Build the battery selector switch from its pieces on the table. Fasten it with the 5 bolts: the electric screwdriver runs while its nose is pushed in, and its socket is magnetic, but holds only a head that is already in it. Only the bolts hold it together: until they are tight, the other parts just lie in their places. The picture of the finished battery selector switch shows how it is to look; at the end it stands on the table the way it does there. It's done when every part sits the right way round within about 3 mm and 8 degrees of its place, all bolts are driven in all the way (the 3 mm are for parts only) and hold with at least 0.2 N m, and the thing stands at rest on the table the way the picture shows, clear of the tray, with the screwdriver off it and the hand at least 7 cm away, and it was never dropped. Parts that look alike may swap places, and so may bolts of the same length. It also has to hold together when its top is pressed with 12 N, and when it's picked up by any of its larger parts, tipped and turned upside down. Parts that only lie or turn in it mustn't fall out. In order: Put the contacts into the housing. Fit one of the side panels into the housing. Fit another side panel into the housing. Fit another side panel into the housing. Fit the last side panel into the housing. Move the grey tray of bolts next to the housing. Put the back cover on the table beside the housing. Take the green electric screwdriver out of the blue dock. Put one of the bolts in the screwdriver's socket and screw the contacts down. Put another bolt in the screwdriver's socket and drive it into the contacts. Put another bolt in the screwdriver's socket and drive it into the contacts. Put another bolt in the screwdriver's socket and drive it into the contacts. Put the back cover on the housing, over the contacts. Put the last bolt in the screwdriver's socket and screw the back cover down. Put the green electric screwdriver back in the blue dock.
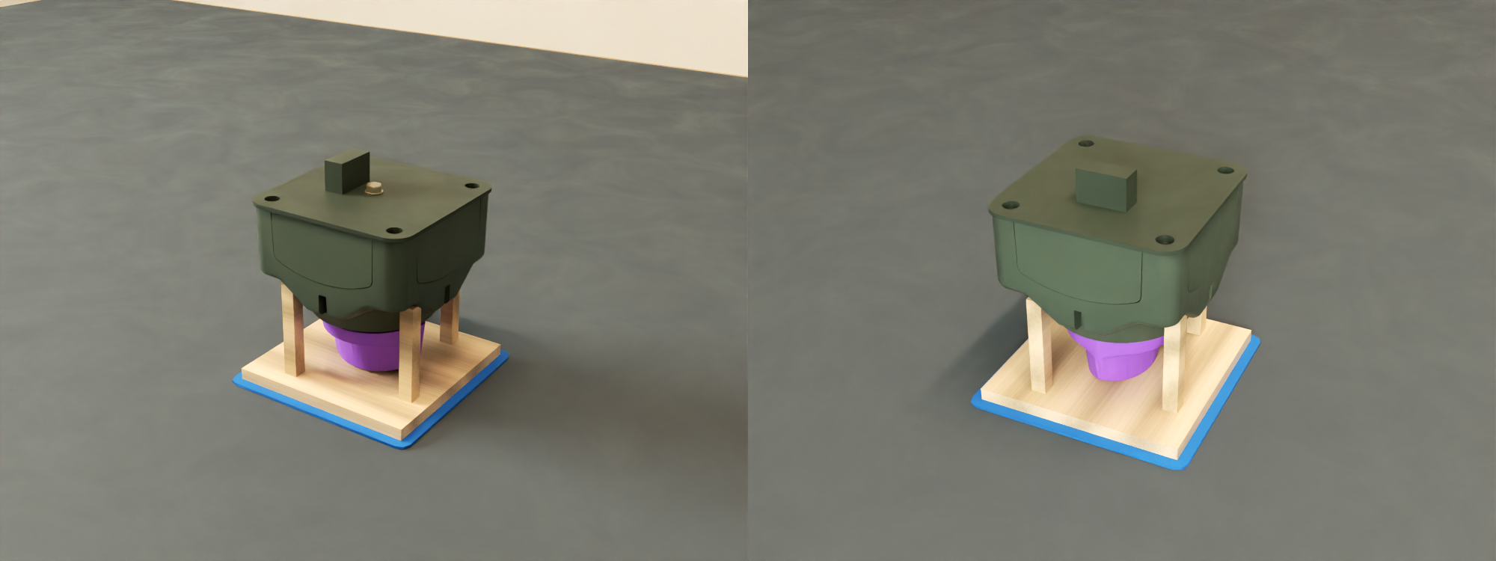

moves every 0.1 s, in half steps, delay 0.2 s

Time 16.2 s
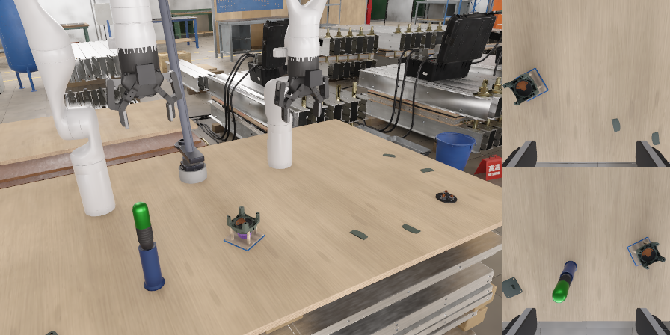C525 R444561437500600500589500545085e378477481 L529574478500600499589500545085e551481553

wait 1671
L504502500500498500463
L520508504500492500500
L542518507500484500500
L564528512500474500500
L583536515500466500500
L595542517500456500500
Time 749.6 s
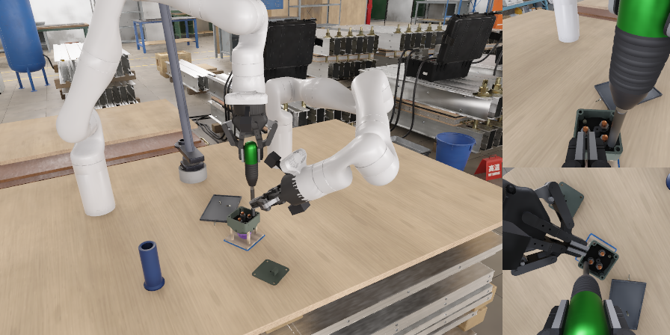C525 R496591459500600500400500508032e429490493 L498618448429555544553501585002e575562487

hold
hold
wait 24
R500500500
R500502500
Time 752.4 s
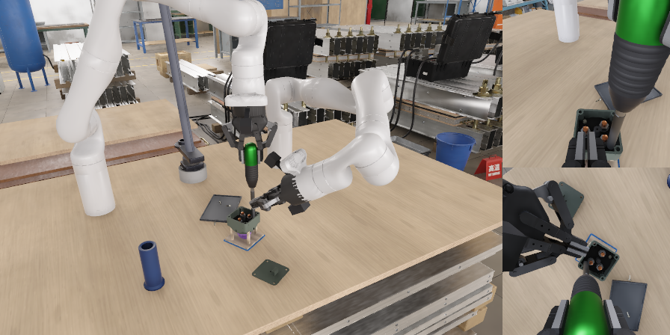C525 R496592460500600500400500508032e429490493 L498618448429555544553501585002e575562487

R500506500
R498506499
R497508501
R500512500
R500512500
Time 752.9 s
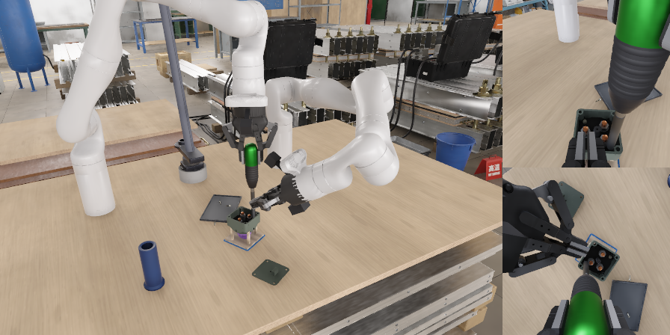C525 R496592459500600500400500507032e429490493 L498618448429555544553501585002e575562487

hold
R499510502
hold
hold
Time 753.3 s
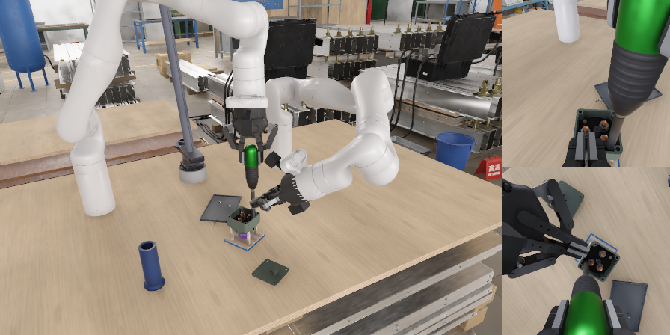C525 R496593459500600500400500507032e429490493 L498618448429555544553501585002e575562487

hold
R500510500
hold
R499510502
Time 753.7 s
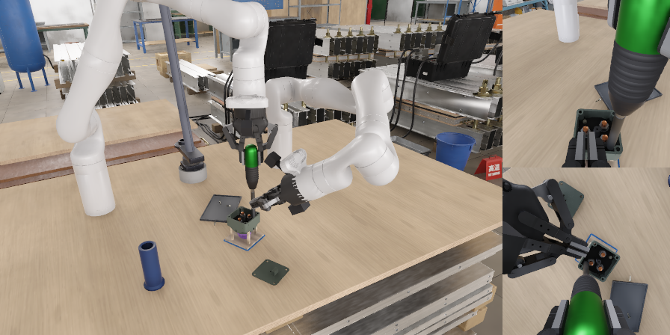C525 R496593460500600500400500507032e429490493 L498618448429555544553501585002e575562487

R499510502
R499510502
hold
hold
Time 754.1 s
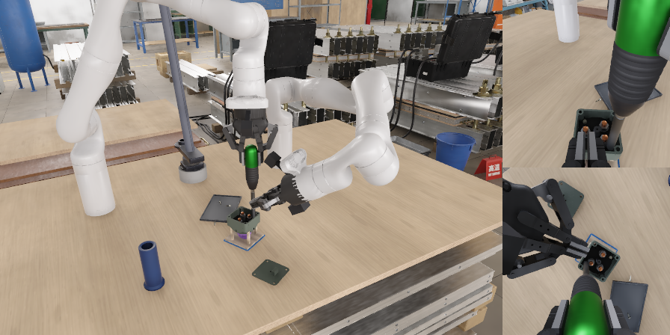C525 R496593460500600500400500508032e429490493 L498618448429555544553501585002e575562487

hold
R497510501
hold
R499510502 L497502501
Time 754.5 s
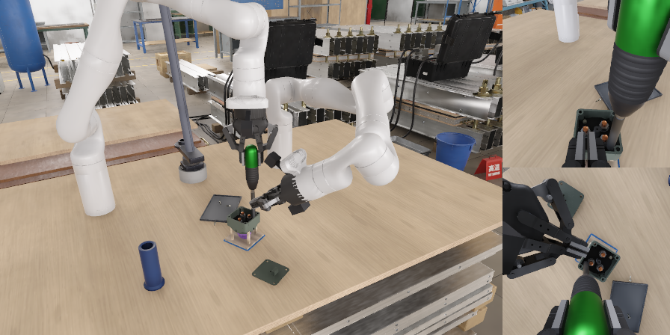C525 R496593460500600500400500508032e429490493 L498618448429555544553501585002e575562487

R500510500 L490508506
L482516513
L473526517
R500510500 L467532519
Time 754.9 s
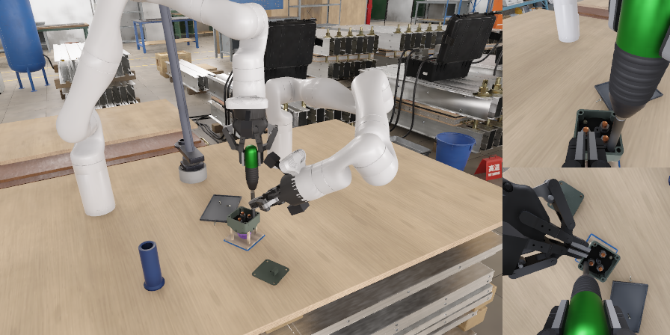C525 R496593460500600500400500507032e429490493 L497619449429555544553501585002e576562487

L467534519
L474532515
R499510502 L485524510
R500510500 L487518511
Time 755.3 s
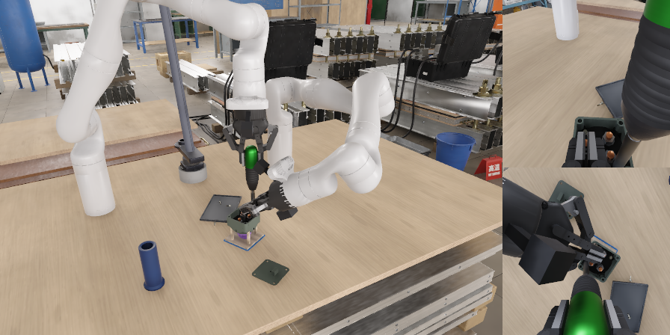C525 R496594459500600500400500507032e430491493 L491624452429555545553500584002e576564487

L489514512
R499510497 L492512514
L501510512
R496510498 L507510508
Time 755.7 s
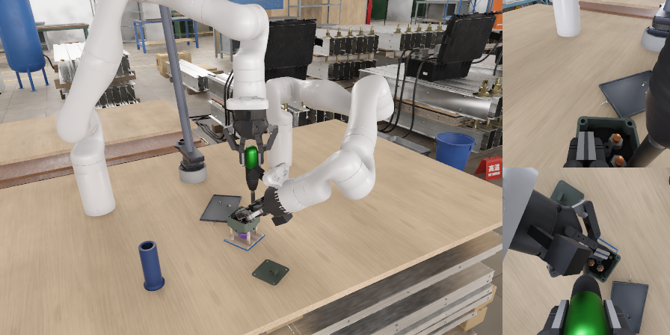C525 R496594460500600499400500507032e430491494 L488628452429555544553501585000e576565487

L507510508
hold
R500510500
hold
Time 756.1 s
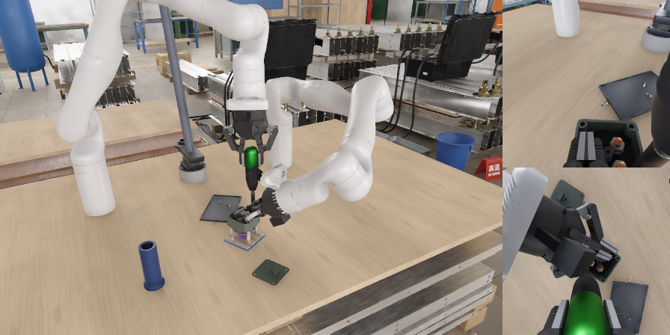C525 R496594460500600500400500507032e429490493 L488629453429555544553501585000e576566487

hold
hold
hold
hold
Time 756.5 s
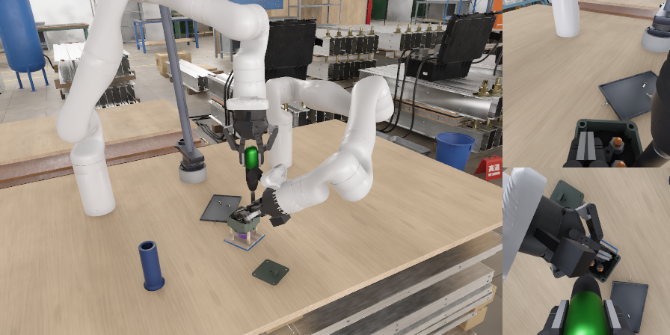C525 R496594460500600499400500507032e430491493 L488629453429554544553501585000e576566487

hold
hold
hold
hold
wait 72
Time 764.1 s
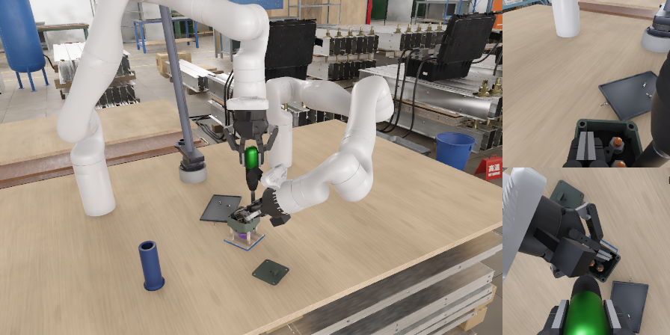C525 R496594460500600500400500507032e430491493 L488629453429554544553501585000e576566487

hold
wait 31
R498508499
R498504499
R498498499
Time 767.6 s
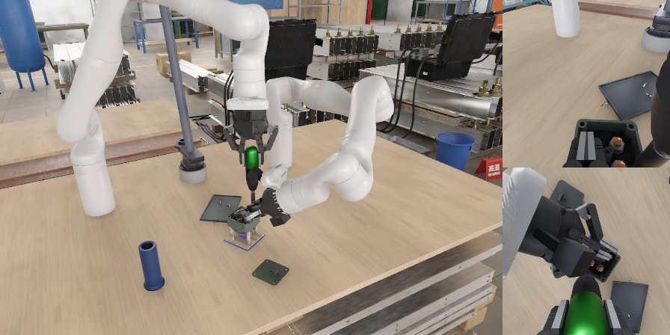C525 R496594460500600500400500507032e430491493 L488629453429554544553501585000e576566487

R498490499
R498480499
R499466497
R501450498
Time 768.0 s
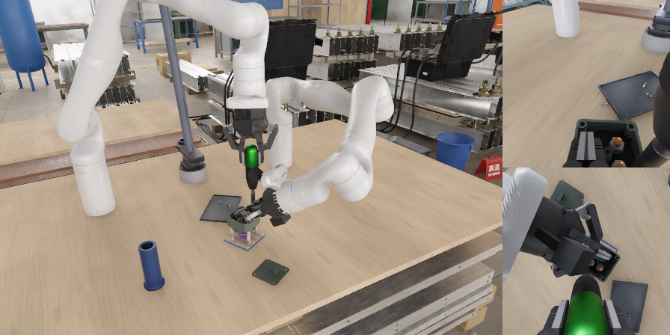C525 R496593460500600499400500507032e429490494 L488629453429554544553501585000e576566487

R498452492
R483458489497498496500
R467458485497496494500 L503508504501500498509
R446462473498494487500 L503506504
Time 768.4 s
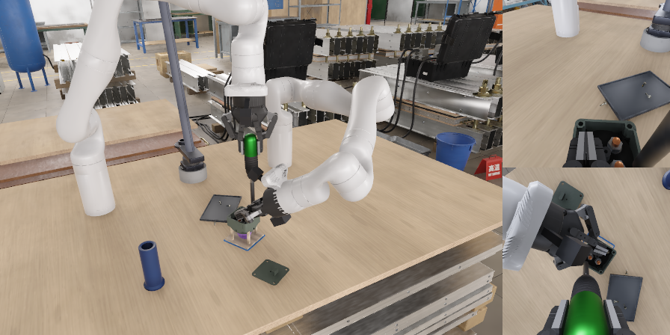C525 R496585460500600502400500507032e428489492 L488629453429554544553501585001e576566487

R435466469500490484500 L504502502
R428470473502488480500 L505496498
R426472473502488480500 L506486494
R425474471501488478500 L508474493
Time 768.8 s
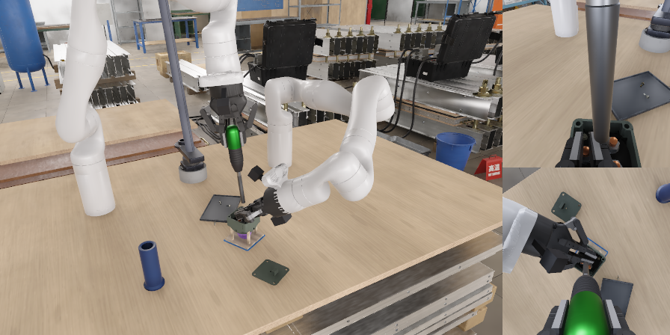C525 R483577454512599502401512500032e408481492 L488629454429554545553500585009e576566487

R426474469501488478500 L508464493496500500500
R426476469501488478500 L510452494484506496500
R427478472500488479500 L509442496468512492500
R430480474501488482500 L488452514457520488500
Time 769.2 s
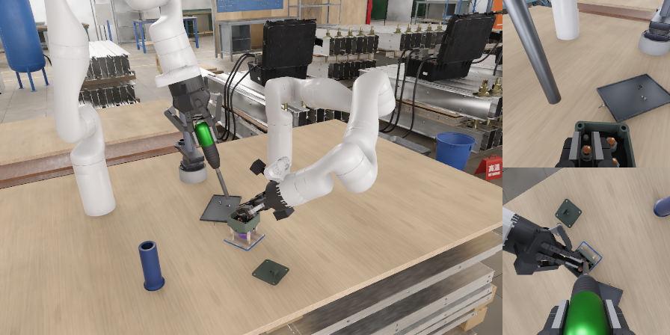C525 R469573449525597504404525492032e393476494 L490623453429556543553502585010e577563488

R435482474500490484500 L464482537453522486500
R441482475500492487500 L446496550450526482500
R445484479499494488500 L448498549447530480500e481404535
R456488485500496491500 L448500549446534478500
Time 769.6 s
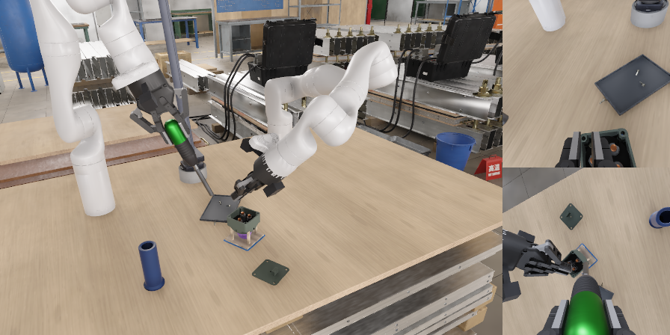C525 R453569442538592507409539484032e378474498 L484616459443576531568523569010e576540495

R468492487499498493500 L449506548447536476500
R481494492 L447510547449538472500
R491498495 L450520546453538470500
L459536537457538470500
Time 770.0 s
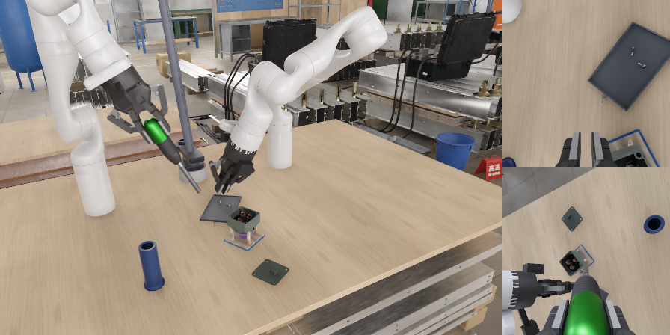C525 R446567440543590508412544482032e375474500 L473617469464593511588530538010e565520501

L479556523460538469500
L493566510464534469500
L498566504472530471500e399484489
L501558498478524474500
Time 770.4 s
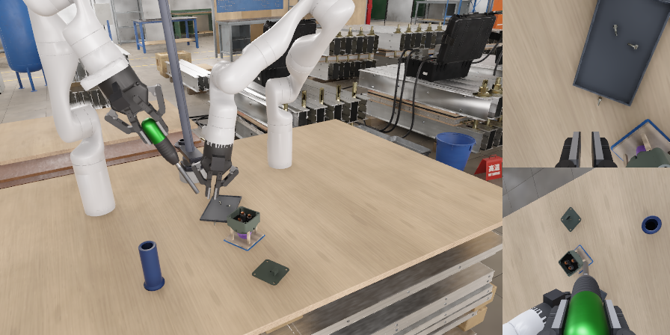C525 R445567439543590508412543482032e375474499 L468626474483598493598518508010e548509502

L503548499483518482500
L500532500490512490500
L503516499
hold
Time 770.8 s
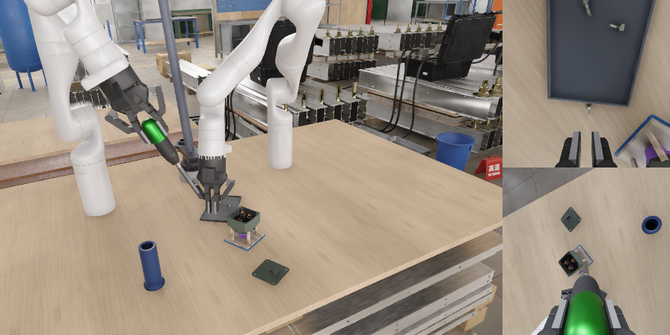C525 R445567439543590508412543482032e375474499 L467638474496598480599502490010e528508499

hold
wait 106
L500502500
L499512497
L499522497
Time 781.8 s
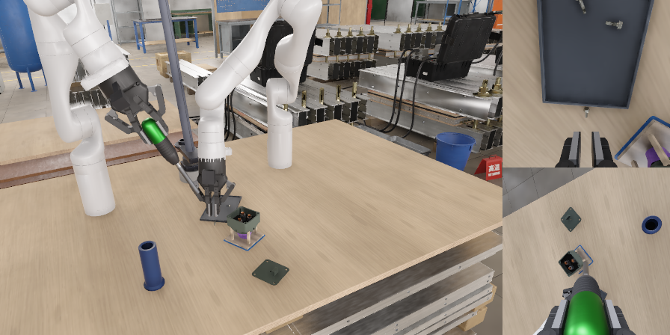C525 R445567439543590508412543482032e375474499 L468639474497598479599501490010e528508499

L501528498
L501526498498500499500
L500522500
L498514499
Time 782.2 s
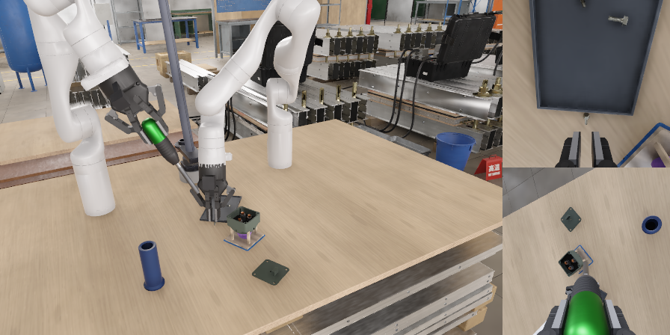C525 R445567439543590508412543482032e375474499 L468643474497598479599501490010e526510497

L501510498
L500508500
L499506502
L500504500
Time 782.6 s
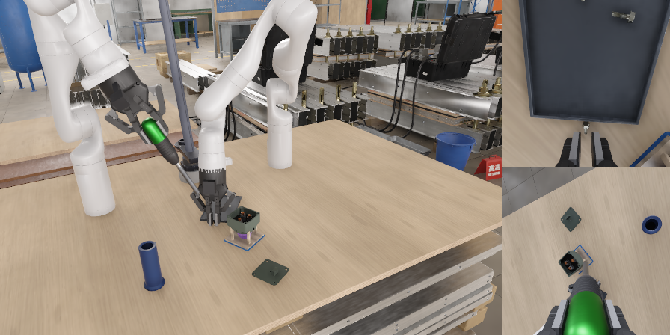C525 R445567439543590508412543482032e375474499 L467647473497598479599500490010e524512495

L500502500
L500502500500500500496
hold
hold
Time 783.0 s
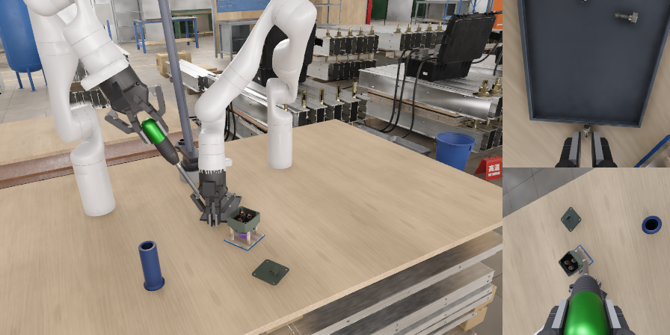C525 R445567439543590508412543482032e375474499 L467647474497598479599500490010e524512495

L500502500
hold
L500502500500500500497
hold
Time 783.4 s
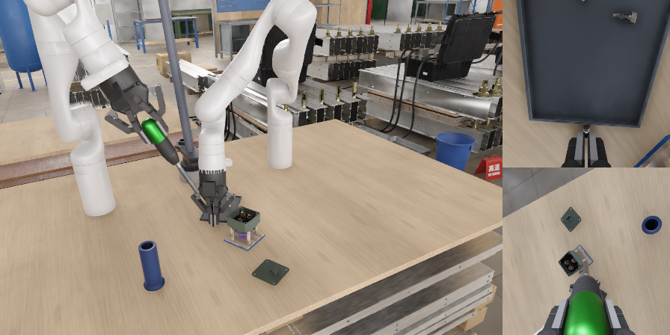C525 R445567439543590508412543482032e375474499 L467647474497598479599500490002e524512495

hold
hold
hold
hold
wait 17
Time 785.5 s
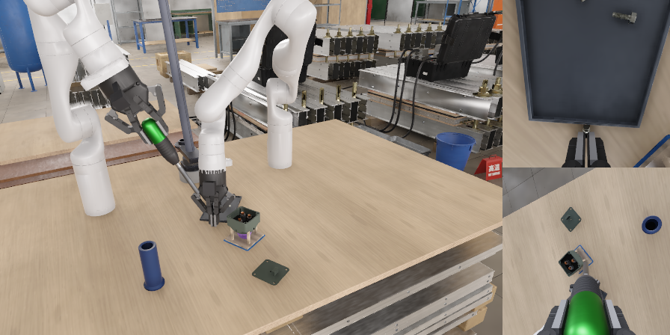C525 R445567439543590508412543482032e375474499 L468647474498598479599500490002e524512495

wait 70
R497508501 L500500500
R496522500 L500496500
R496536500 L498490499
R496540498498500499500 L498480499
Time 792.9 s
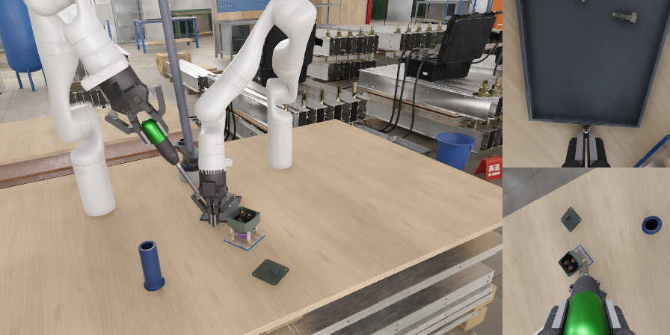C525 R445568439543590508412543482032e375474499 L468647474498598479599500490002e524512495

R498536499 L499468497502490505500
R500526500 L501458494502478513500
R502516501 L503456486504462522500
R501510503 L500460479506450531500e563486523
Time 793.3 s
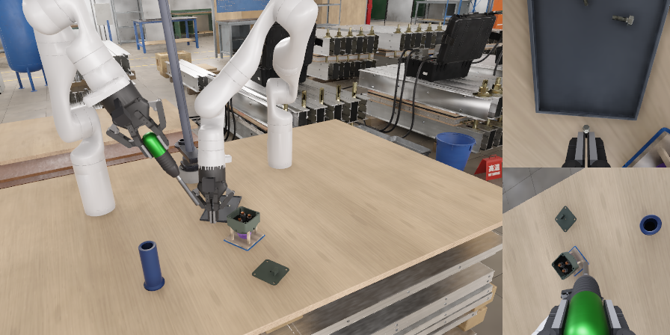C525 R445576439543590507412543482032e377474498 L467643474497598479600502492002e526510497

R502504501 L503468474510444533500
R502504501 L502474471513444534500
L503478470516446534500
R500502500 L503482470516446534500
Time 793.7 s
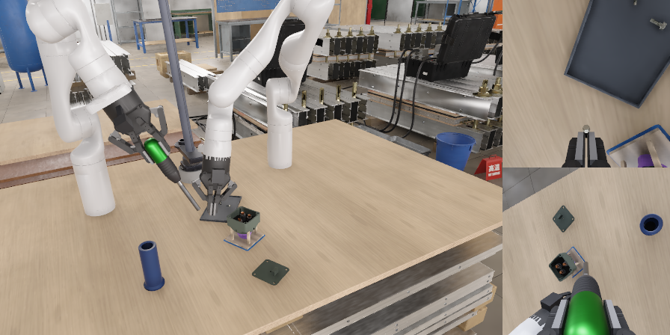C525 R445579439543590507412543482032e378475497 L468634469483597480593523530002e540506503

R500500500 L502484471519446533500
L501484469520446534500
L501484469523446533500
L503486470526448532500
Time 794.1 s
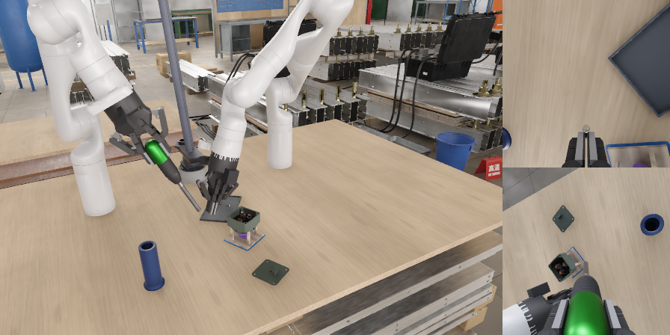C525 R445580439543590507412543482032e378475497 L468631463469593482570535562002e549508504

L504486468528450533500
L506490467530450532500
L506490464531452531500
L504488463533454531500
